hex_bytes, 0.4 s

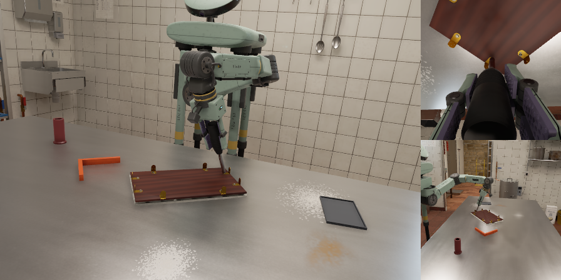R 41 273 893, 29 92 26, -82 10 56, 34. Base. Camera 403, 2 29 96, 100 -8 0

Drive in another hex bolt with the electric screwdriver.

7FF7FE8057F77FEAA8FF0800800800
